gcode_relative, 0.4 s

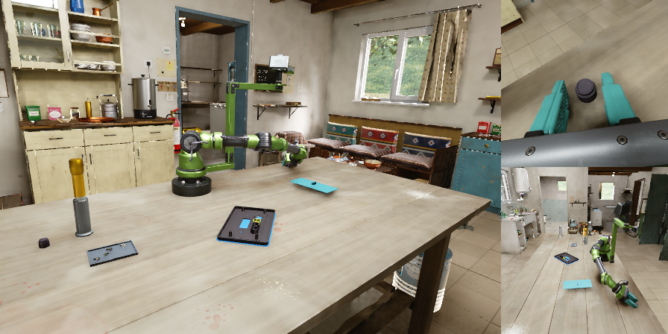R -78 665 20, -76 40 -50, 47 89 0, 42. Camera 1120 -569 438, -76 60 -25, 61 79 3

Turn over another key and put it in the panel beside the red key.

G91 G1 X0.1 Y0.0 Z0.4 A0.0 B0.0 C0.0 S0.1
